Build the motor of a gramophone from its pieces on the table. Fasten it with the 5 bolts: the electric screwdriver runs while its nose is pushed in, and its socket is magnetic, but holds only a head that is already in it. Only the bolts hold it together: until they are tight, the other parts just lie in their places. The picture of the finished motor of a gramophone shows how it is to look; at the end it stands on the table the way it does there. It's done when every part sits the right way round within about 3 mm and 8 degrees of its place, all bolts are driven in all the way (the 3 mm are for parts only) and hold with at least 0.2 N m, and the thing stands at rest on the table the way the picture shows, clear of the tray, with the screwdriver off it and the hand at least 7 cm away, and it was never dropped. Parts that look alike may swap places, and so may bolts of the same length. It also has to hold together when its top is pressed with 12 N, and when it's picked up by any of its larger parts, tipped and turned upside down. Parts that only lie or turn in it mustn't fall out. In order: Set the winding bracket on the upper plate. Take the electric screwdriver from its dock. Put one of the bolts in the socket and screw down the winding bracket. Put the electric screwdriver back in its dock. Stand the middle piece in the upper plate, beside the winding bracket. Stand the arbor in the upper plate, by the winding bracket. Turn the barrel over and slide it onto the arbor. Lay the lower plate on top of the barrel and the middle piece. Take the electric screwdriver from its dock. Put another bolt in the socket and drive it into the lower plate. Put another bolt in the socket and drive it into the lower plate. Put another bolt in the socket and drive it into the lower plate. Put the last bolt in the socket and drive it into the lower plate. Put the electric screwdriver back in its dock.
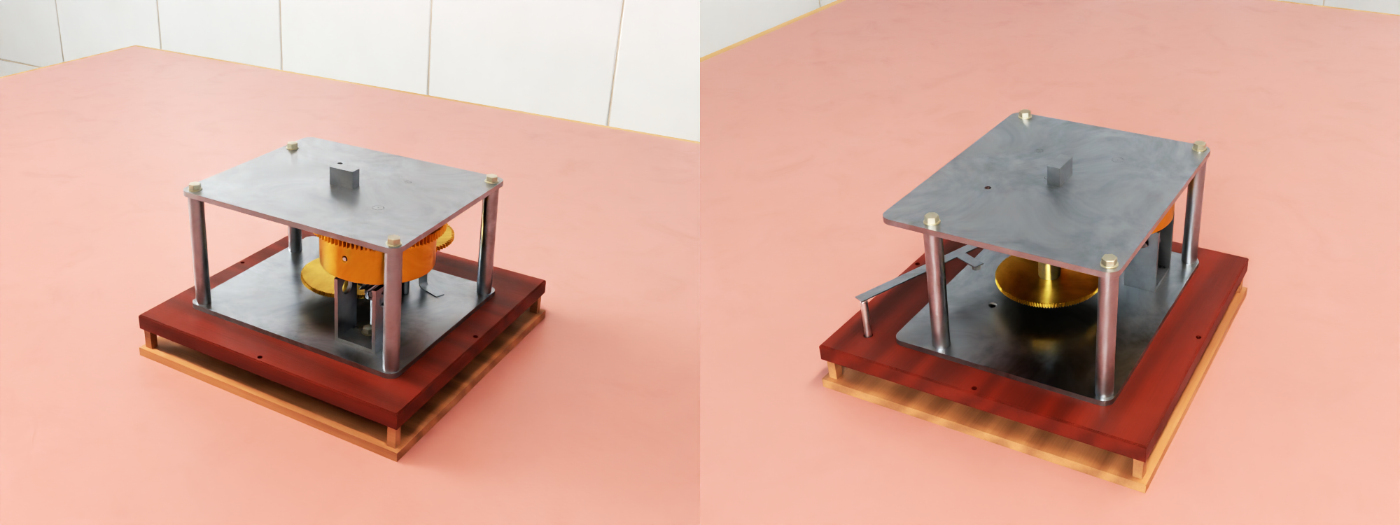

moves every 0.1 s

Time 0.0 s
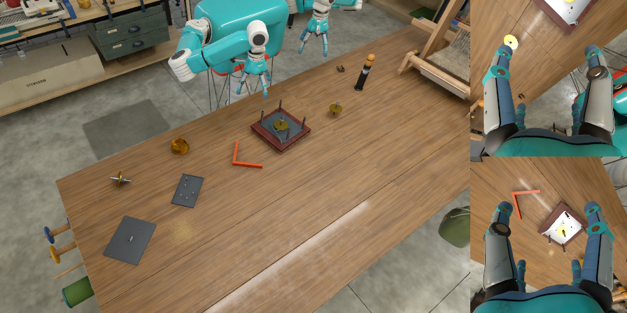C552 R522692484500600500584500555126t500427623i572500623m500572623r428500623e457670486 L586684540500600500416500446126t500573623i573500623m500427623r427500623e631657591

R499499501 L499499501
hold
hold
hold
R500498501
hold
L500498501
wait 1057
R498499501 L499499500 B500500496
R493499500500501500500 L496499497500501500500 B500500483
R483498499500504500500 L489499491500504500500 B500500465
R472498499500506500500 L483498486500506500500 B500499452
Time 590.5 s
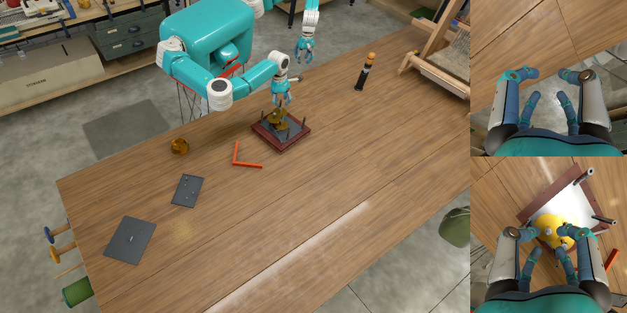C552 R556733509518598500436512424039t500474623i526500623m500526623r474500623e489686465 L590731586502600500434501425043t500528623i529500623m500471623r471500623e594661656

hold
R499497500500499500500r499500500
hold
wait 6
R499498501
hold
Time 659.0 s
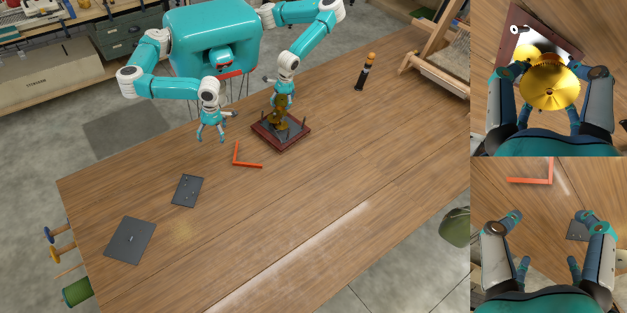C552 R481722450500600500424500436103t500442624i558500623m500558623r443500623e411675468 L556736509500600498455502589071t500546623i540500623m500461623r459500623e602653558

Li485499497m503514497r514499498
Li484499497m503514497r515499497
Lt500491499i483499496m503516496r516499497
Li482499496m503516496r517499497
Li482499496m503516496r517499496
Li484499496m503516496r516499496
Lt500492499i484499497m503515497r515499497
Lt500493499i485499497m503514497r514499497
Li486499497m503514497r514499498
Li486499497m503514497r514499498
Li486499497m503514497r514499498
Lt500494500i485499497m503513497r514499498
Li485499497m503513497r514499498
Li485499497m503513497r514499498
Lt500492500i484499497m503515497r515499498
Lt500491499i483499496m503515496r516499497
Li483499496m503516496
Li483499496m503516496
Li484499497m503515497r516499497
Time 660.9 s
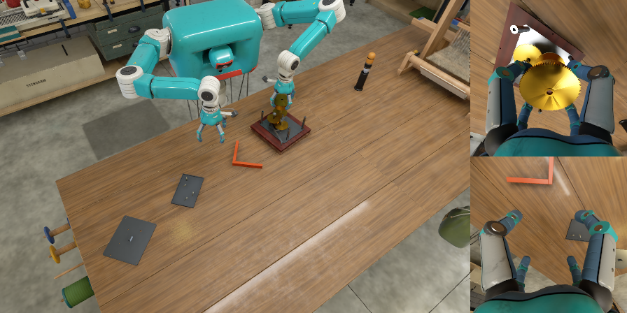C552 R481723450500600500424500436103t500442624i558500623m500558623r443500623e411675468 L556736509500600498455502589071t500546623i540500623m500461623r459500623e602653558

Lt500493500i485499497m503514497r515499497
Li486499497m503514497r514499497
Lt500494499i486499497m503513497
Lt500493500i485499497m503514497
Lt500492499i484499496m503515496r515499497
Li484499497m503515497
Lm503515496
Li485499497m503514497
Lt500493500m503514497
Li486499497m503514497r514499498
Lt500494500m503513497
Lt500493500i484500497m503514497
Lt500491500i483500497m503515497r516500497
Lt500491499i483500496m503516496r517500496
Li482500496m503516496
Li483500496m503516496
Li484500496m503515496r516500497
Lt500493500i485500497m503514497r515500498
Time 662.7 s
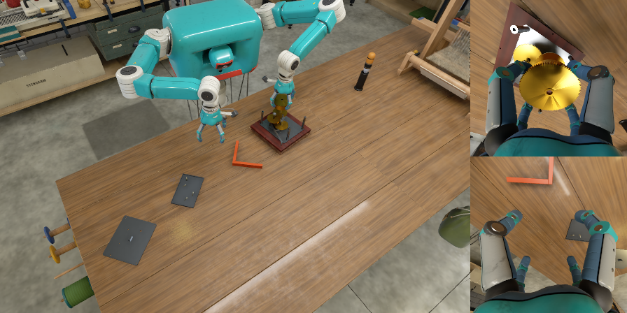C552 R481723450500600500424500436103t500442624i558500623m500558623r443500623e411675468 L556736509500600498455502589071t500546623i540500623m500461622r459500623e602653558

Li486500497m503514497r514500498
Lm503513497
L499500501t500492499i484500497m503514497r515500497
L499506500499501500500t500491499i483500496m503516496r517500496
L500512500m503516496
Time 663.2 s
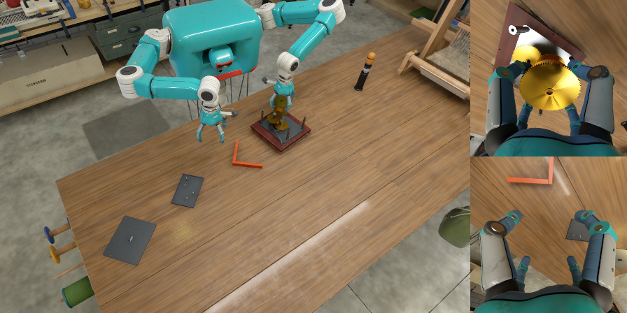C552 R481722450500600500424500436103t500442624i558500623m500558623r443500623e411675468 L556738509500600497455502589071t500546623i540500623m500461622r459500623e602654558

L500515500i484500497m503515497r516500497
L499515500t500492499i485500497m503515497r515500497
L499510500t500493499m503514497r514500497e498503494
L500504501i486500497m503514497r514500498
L500500501t500494500m503513497r513500498
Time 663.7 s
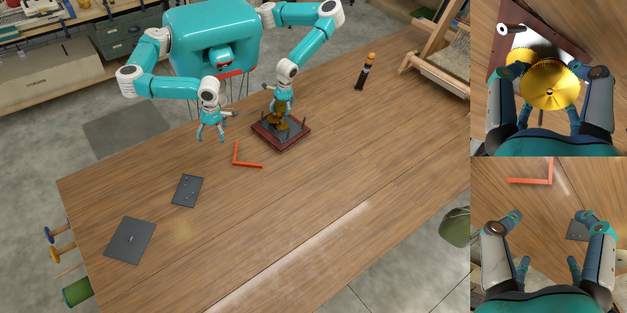C552 R481722450500600500424500436103t500442624i558500623m500558623r443500623e411674468 L556745509500600497455502589071t500546623i540500623m500461623r459500623e602657555

L499499501m503513497
Li485500497m503513497
L499497501t500492499i484500496m503515496r515500497
Lt500491499i483500496m503516496r517500497
Lm503516496
Li484500497m503515497r516500497
Lt500493500i485500497m503514497r515500497
Li486500497m503514497r514500497
Lm503513497r514500498
Li484500497m503514497
Lt500492499m503515496r515500497
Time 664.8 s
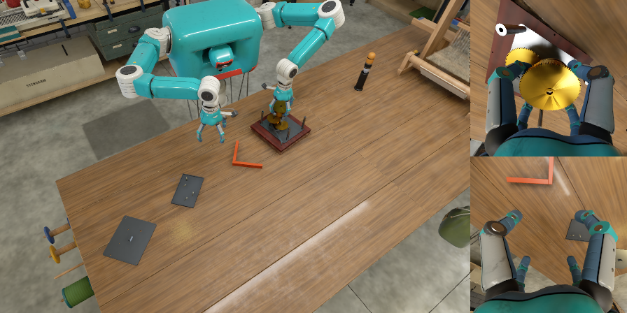C552 R481722450500600500424500436103t500442624i558500623m500558623r443500623e411674468 L556745508500600497455502589071t500546623i540500623m500461623r459500623e602657555

Li483500496m503515496r516500497
Lt500491499m503515496
Lm503515497
Lt500492500i485500497m503514497r515500497
Lm503514497
Lt500493499i486500497m503514497
Lt500493499i485500497m503514497
Lt500492499i484500497m503514497
Lm503514497
Lt500493500i485500497m503514497
Li486500497m503513497r514500498
Lm503513497
Li484500497m503514497
Lt500492499m503514497r515500497
Lm503515497r516500497
Li483500497m503515497
Li484500497m503515497
Li485500497m503514497
Lt500493500m503514497r514500497
Li486500497m503513497
Lt500494500m503513497r513501498
Lt500493500i485501497m503513497r514501498
Lt500492500i484501497m503514497r515501498
Lt500491499i483501496m503515496r516501497
Li483501496m503515496r517501497
Li483501496m503515496r517501497
Li484501497m503515497r516501497
Lt500493499i485501497m503514497r515501497
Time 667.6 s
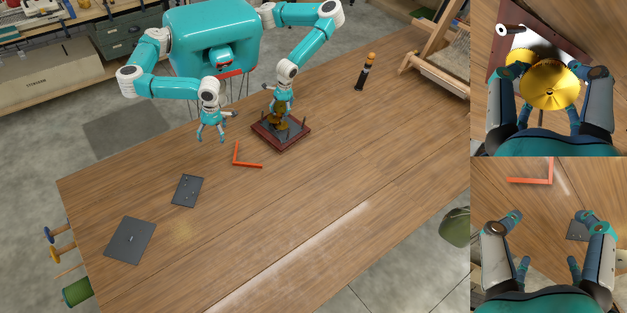C552 R481723450500600500424500436103t500442624i558500623m500558623r443500623e411674468 L556745508500600497455502589071t500546623i540500623m500462623r459500623e602657555

Li486501497m503513497r514501497
Li486501497m503513497
Lt500494500m503512498r513501498
Li487501497m503512497r513501498
Li487501498m503512498r513501498
Lt500493500i485501497m503513497r514501498
Lt500492499i484501496m503514496r515501497
L499498502t500491499i483501496m503515496r516501497
Li483501496m503515496r516501497
L500498502t500492500i485501497m503514497r516501497
Lt500493500i485501497m503514497r515501497
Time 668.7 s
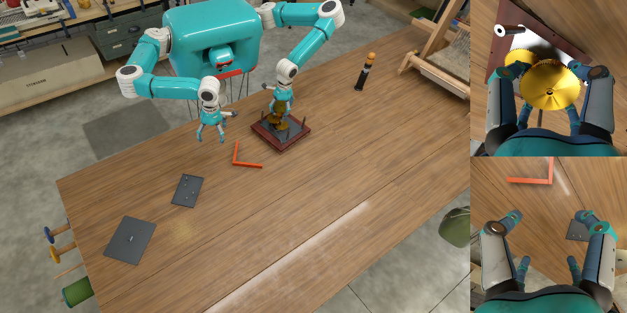C552 R481723450500600500424500436103t500442624i558500623m500558623r443500623e411674468 L556745509500600497455502589071t500546623i540500623m500462623r459500623e602657555

L500498501i486501497m503513497r514501497
L500499501i485501497m503513497r514501497
Lt500492499i484501497m503514497r515501497
L499498501499500500500t500491499i483501496m503515496r516501497
L499498501i483501496m503515496r516501497
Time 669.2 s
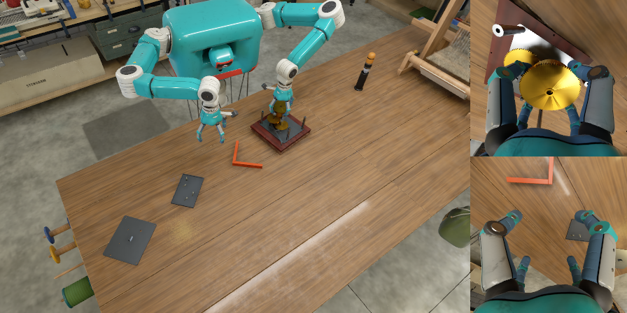C552 R481723450500600500424500436103t500442624i558500623m500558623r443500623e411674468 L556746509500600497455503589071t500546623i540500623m500462622r459500623e602658555

L499498502498499501500i484501497m503515497r516501497
Lt500493499i485501497m503514497r515501497
L500498501498500501500i486501497m503513497r514501497
Li486501497m503513497r514501497
L500498501499500501500t500493500i486501498m503512498r513501498
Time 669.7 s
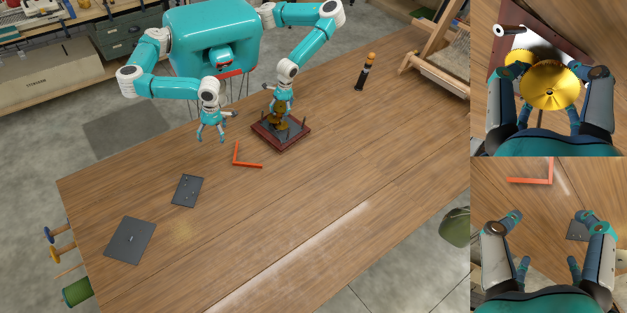C552 R481723450500600500424500436103t500442624i558500623m500558623r443500623e411674468 L556746509498600494455505589071t500546623i540500623m500462623r459500623e603658556

Lt500494500i487501497m503512497r513501498
L499499501i487501497m502512497r513501498
Lt500493500i485501497m503513497r514501498
Lt500492500i484501497m503514497r515501498
L500497501t500491499i483501496m503515496r516501497
Li483501496m503515496r516501497
Li483501497m503515497r516501497
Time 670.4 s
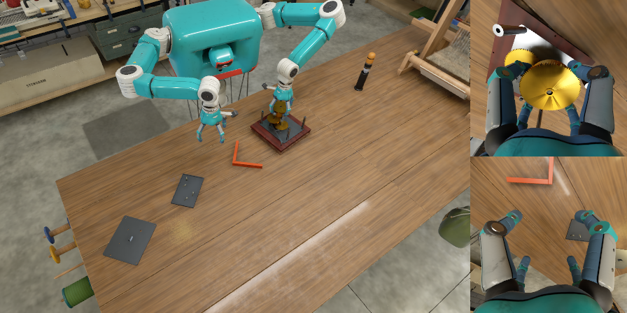C552 R481723450500600500424500436103t500442624i558500623m500558623r443500623e411674468 L556746509498600494455505589071t500546623i540500622m500462622r459500623e603658557

Li483501497m503515497r516501497
Li483501497m503515497r516501497
Li483501497m503515497r516501497
Lt500493500i486501497m502514497r515501497
Lt500494500i487501497m502513497r514501498
Li487501498m502512498r513501498
Li486501497m502512497r513501498
Lt500492499i484501496m503514496r515501497
Lt500491499i483502496m503515496r516502497
Li483502496m503515496r516502497
Lt500492500i485502497m503514497r516502497
Li485502497m502514497r515502497
Lt500493499i486502497m502513497r514502497
Lt500492499i485502497m502513497r515502497
Li484502497m502514497r515502497
Li485502497m502513497r515502497
Li486502497m502513497r514502497
Li486502497m502513497r514502497
Lt500493500i486502498m502512498r514502498
Li486502497m502512497r514502498
Li485502497m502512497r514502498
